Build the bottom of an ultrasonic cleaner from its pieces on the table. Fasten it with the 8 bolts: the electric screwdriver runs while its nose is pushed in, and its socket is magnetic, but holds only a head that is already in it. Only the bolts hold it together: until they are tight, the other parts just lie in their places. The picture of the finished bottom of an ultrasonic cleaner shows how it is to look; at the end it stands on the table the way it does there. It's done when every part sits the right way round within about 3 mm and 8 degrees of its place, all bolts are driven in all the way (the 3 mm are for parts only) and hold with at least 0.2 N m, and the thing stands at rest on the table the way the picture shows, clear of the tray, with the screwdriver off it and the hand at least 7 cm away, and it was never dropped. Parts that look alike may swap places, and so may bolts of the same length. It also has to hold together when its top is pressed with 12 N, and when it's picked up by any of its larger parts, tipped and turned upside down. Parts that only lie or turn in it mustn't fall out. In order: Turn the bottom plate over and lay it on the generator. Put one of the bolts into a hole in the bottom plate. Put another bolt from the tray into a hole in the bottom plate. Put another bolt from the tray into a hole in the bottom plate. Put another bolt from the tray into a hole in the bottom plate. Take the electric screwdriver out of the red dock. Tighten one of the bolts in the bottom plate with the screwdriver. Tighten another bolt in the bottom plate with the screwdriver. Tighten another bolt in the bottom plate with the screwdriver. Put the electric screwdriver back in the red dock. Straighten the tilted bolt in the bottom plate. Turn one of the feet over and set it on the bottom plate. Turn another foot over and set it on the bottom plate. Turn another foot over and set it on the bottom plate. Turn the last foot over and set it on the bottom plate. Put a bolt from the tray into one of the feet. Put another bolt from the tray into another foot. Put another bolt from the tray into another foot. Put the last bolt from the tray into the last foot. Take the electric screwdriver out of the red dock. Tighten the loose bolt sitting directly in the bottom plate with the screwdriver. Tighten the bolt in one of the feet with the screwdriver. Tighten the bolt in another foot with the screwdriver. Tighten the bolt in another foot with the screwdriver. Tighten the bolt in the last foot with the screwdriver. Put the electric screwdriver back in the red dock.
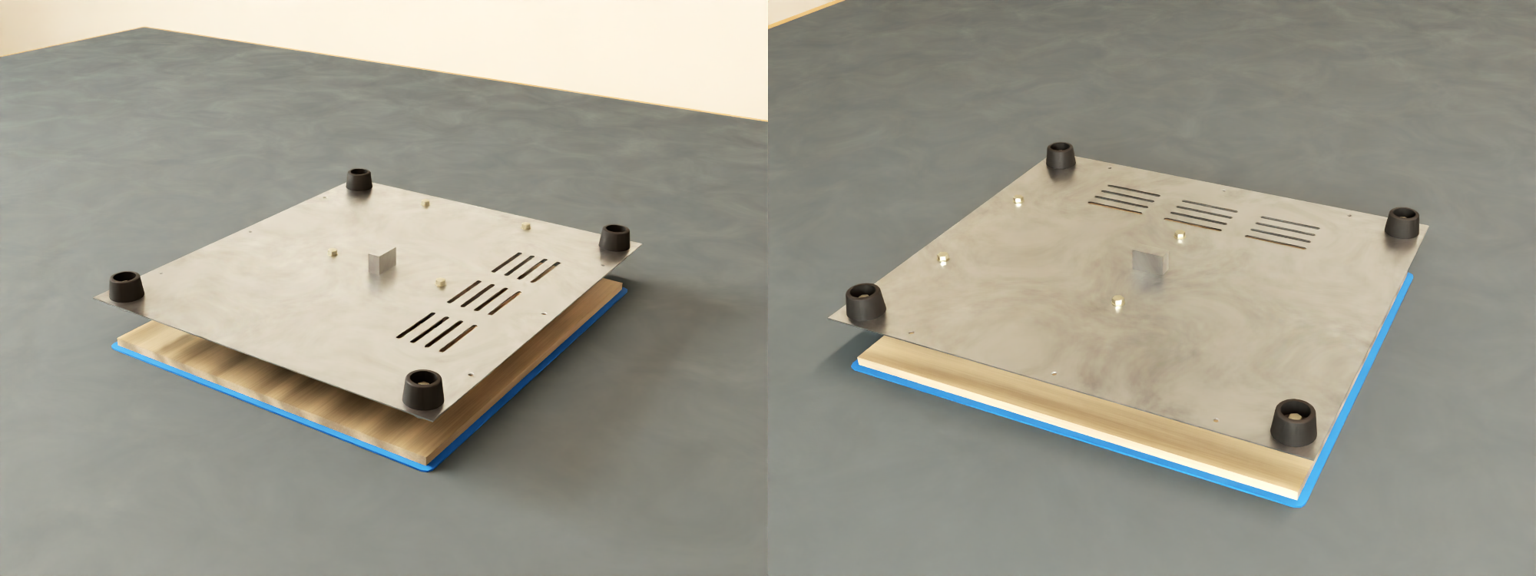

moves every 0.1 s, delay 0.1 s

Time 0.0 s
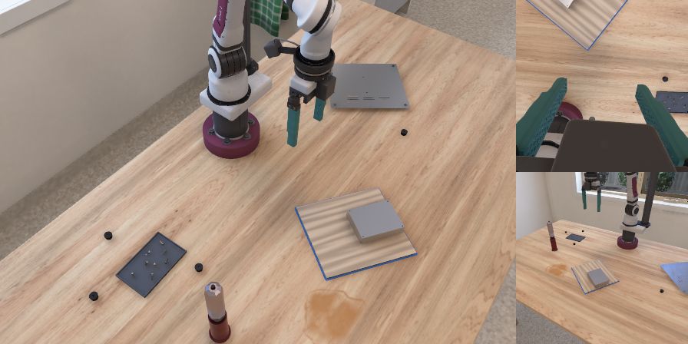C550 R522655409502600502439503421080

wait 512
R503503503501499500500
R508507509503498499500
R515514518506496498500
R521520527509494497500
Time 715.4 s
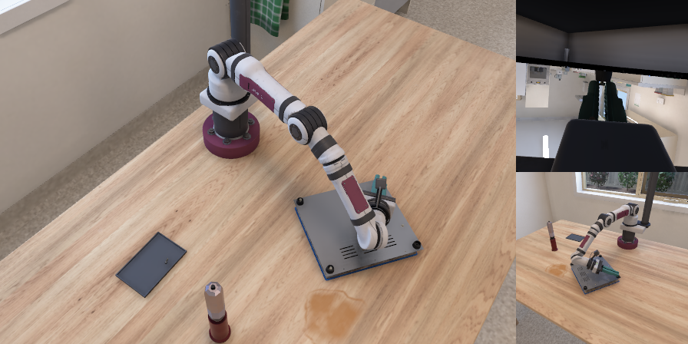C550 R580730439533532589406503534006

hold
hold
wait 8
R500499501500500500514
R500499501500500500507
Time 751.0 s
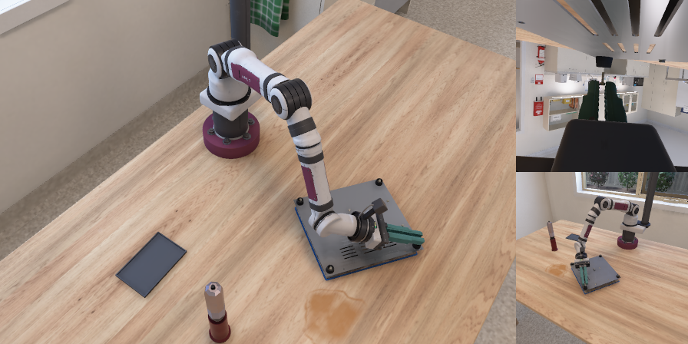C550 R596727393595533500500500600006

hold
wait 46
R501502500
R501503500
R500504500
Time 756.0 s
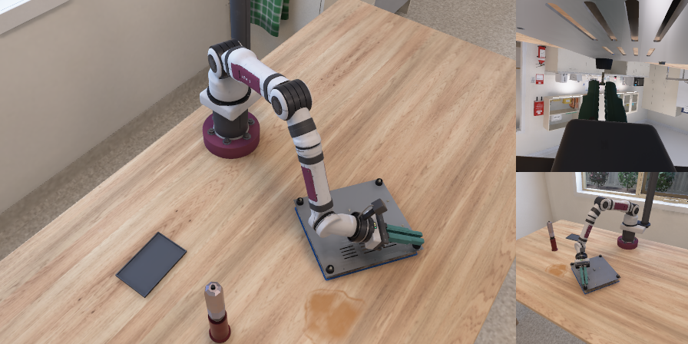C550 R596727393594533500500500600006

R500503500
R500503500
R500503500
R500503500
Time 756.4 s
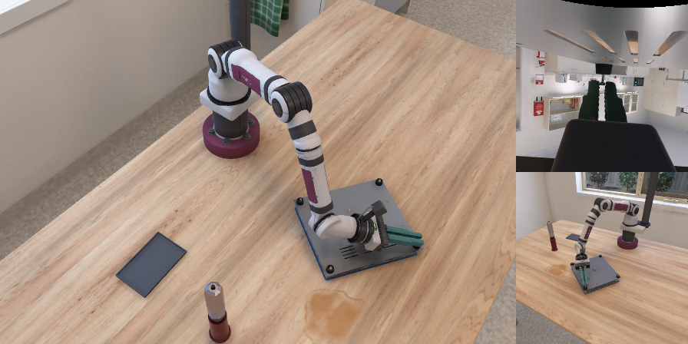C550 R596729393594533500500500600006

R500502500
R500502500
R500502500
R500502500
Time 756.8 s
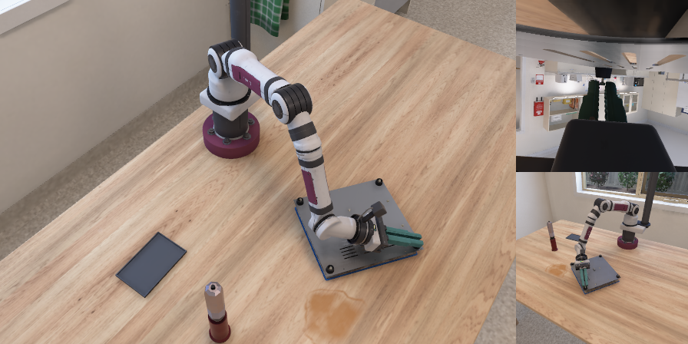C550 R596730393594533500500500600006

R500502500
R500502500
R500502500
hold
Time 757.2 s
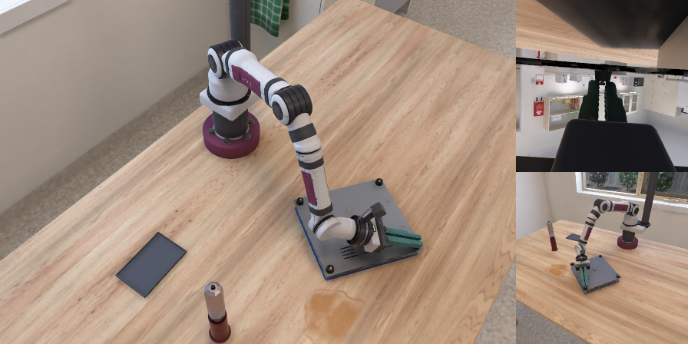C550 R596730393595533500500500600006

R500503500
hold
R500502500
hold
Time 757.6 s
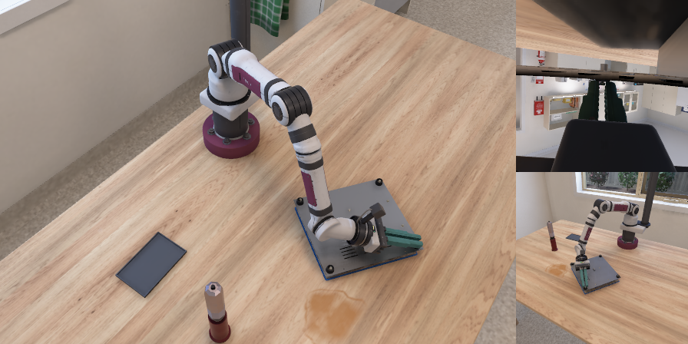C550 R596730393595532500500500600006

hold
hold
hold
hold
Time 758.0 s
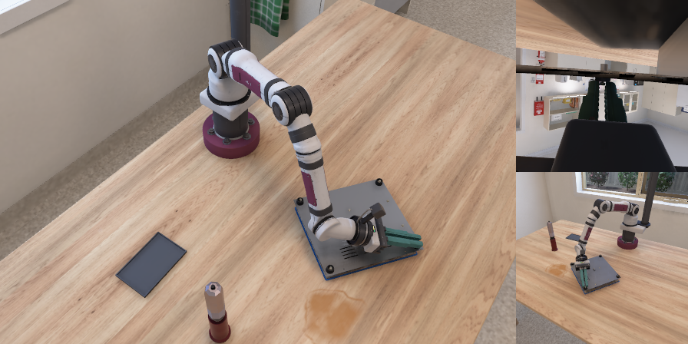C550 R596730393595532500500500600006

hold
hold
hold
R500501500
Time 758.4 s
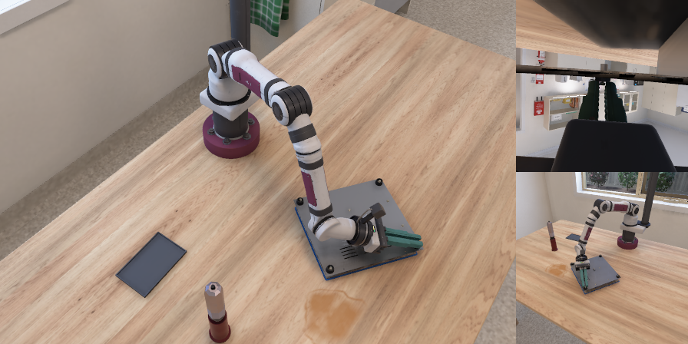C550 R596730393595532500500500600006

R500499500
R500499500500500501514
R500499500500500500507
hold
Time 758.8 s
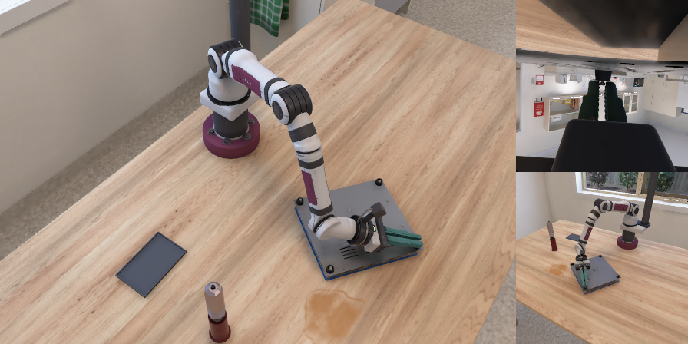C550 R596730393594533500500500600011

hold
hold
R500501500
hold
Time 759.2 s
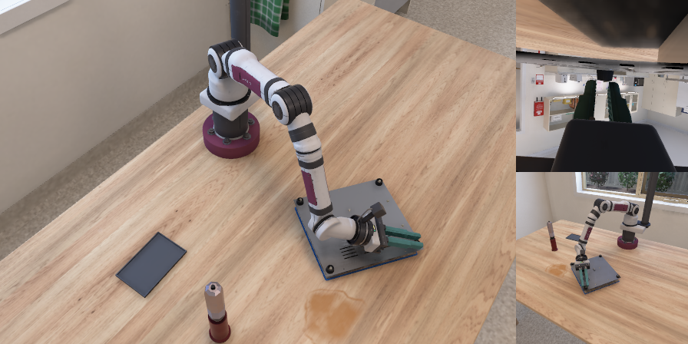C550 R596730393595533500500500600013

hold
hold
hold
hold
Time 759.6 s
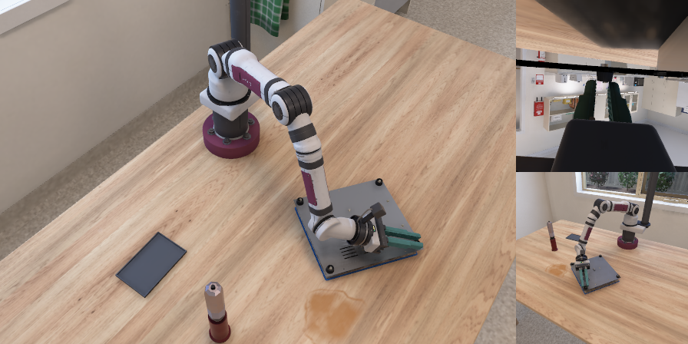C550 R596730393595533500500500600013

hold
hold
hold
hold
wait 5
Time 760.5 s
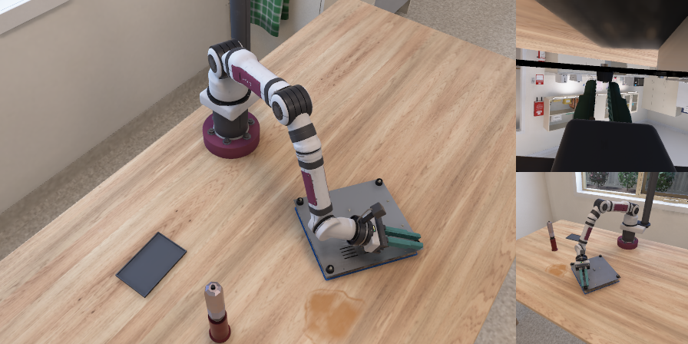C550 R596730393595533500500500600013

hold
hold
hold
hold
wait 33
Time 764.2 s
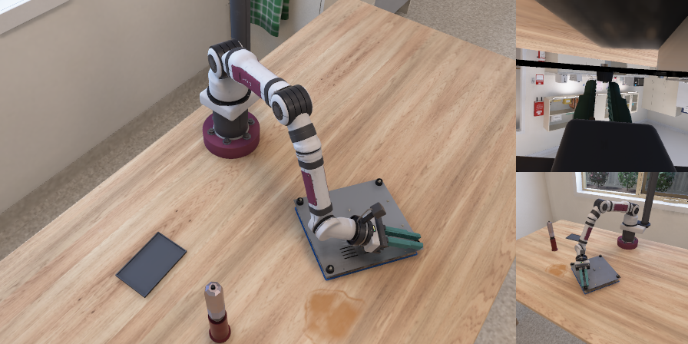C550 R596730393595533500500500600013

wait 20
R500500500500500500516
hold
hold
hold
hold
hold
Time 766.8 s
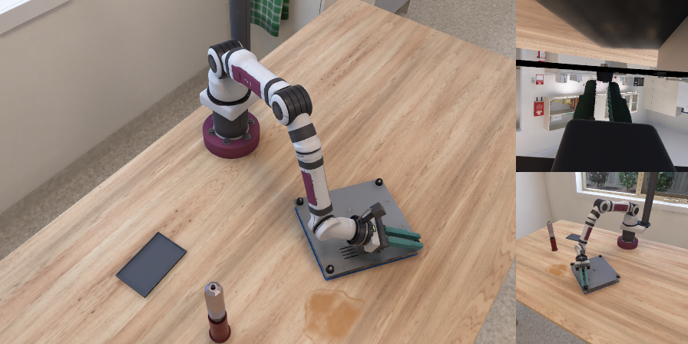C550 R596730393595533500500500600013

hold
hold
R500501500
R501503501
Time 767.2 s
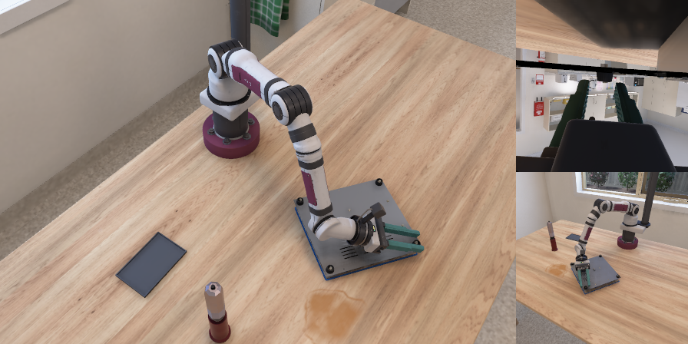C550 R596730393595533500500500600029

R502505501
R502505501
R500505501
hold
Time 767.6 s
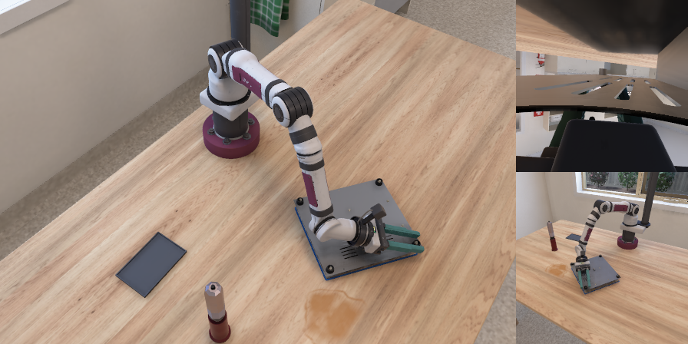C550 R597732394595533500500500600029

hold
hold
R500500500500500500471
hold
hold
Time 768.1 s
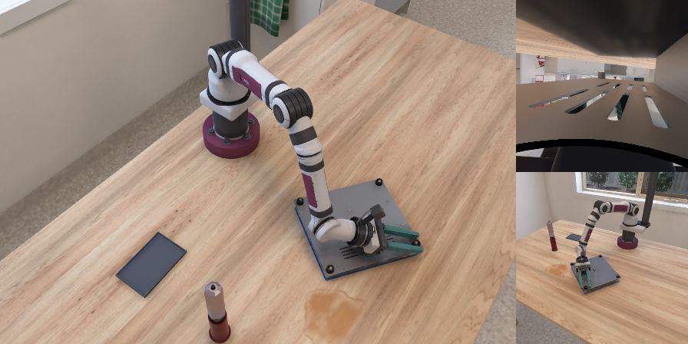C550 R596733394595533500500500600029

hold
hold
hold
hold
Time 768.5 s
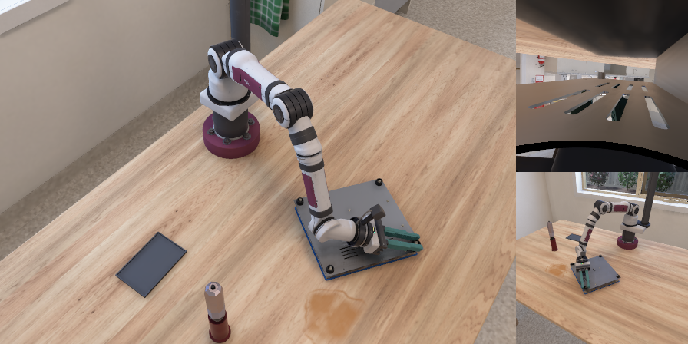C550 R596733394595533500500500600018

hold
hold
hold
hold
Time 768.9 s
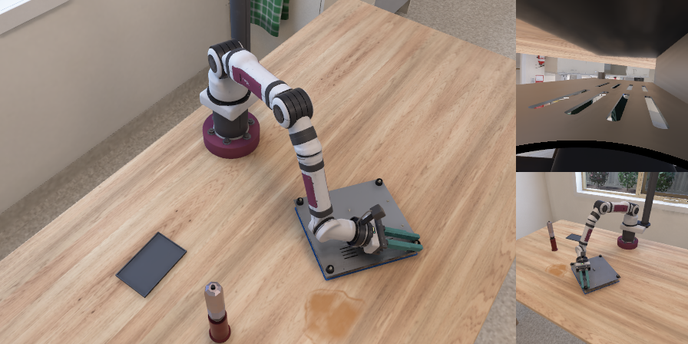C550 R596733394595533500500500600018

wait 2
R501499498
R502499498
R502500499
R501500501
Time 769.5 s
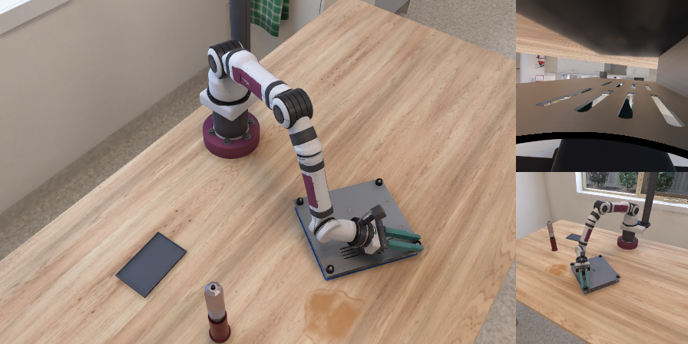C550 R597732393595533500500500600018

hold
R499500501
hold
R499500499
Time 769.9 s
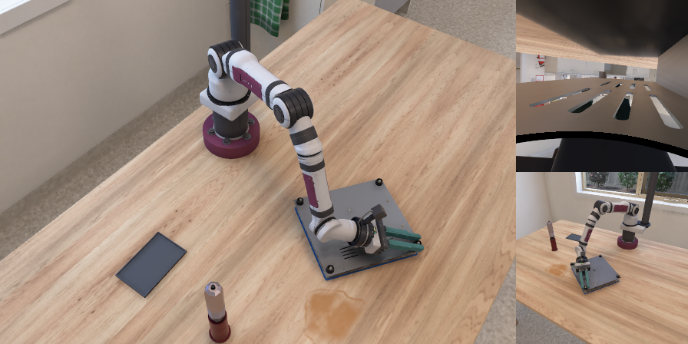C550 R597733394595533500500500600018

hold
R500500499
R501500499
hold
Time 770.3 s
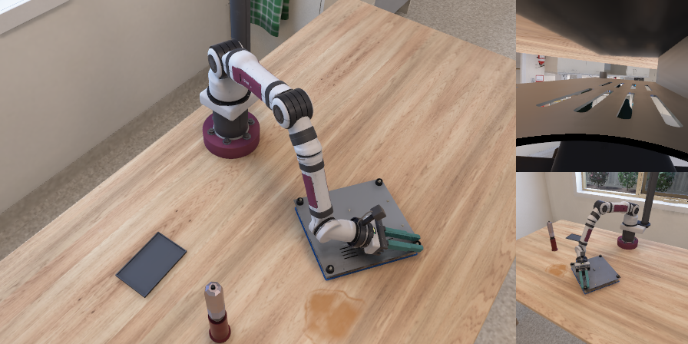C550 R597733393595533500500500600018

R501499500
hold
R500499501
R500500500500500500515
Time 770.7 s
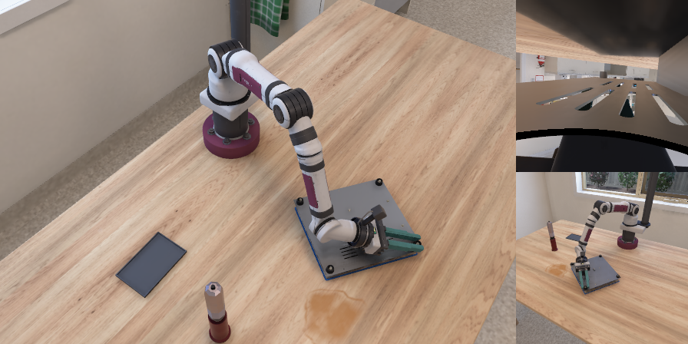C550 R597732393594533500500500600018

R500500500500500500511
hold
hold
hold
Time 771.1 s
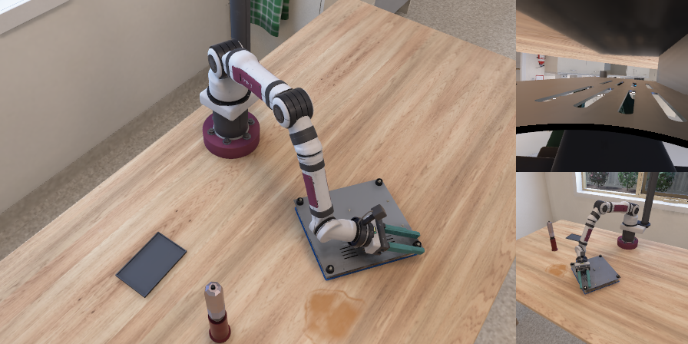C550 R597732393594533500500500600032

hold
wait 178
R500497500499499501500
R499489500
R494481498497497502525
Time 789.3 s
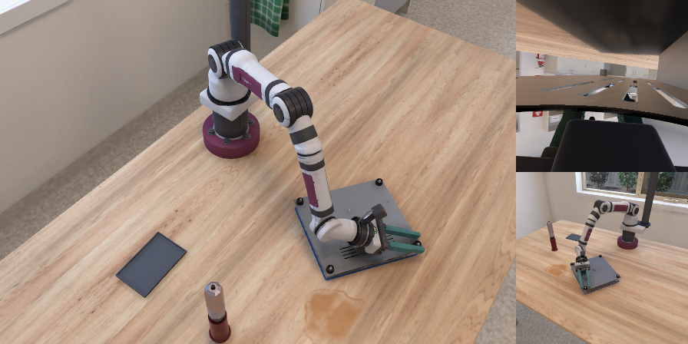C550 R597731393594533500499501600029

R484474495494492504500
R475470492490488507500
R467470488487487510500
R462472485486486511500
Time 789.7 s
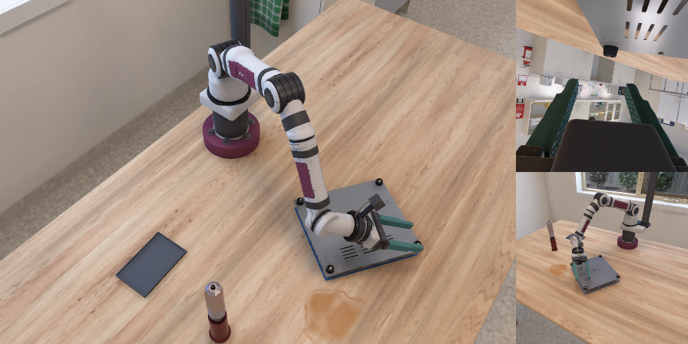C550 R589721391591540507488511599054

R458475483485486512500
R457476482485487513500
R457478482485488514500
R456478481486488514500
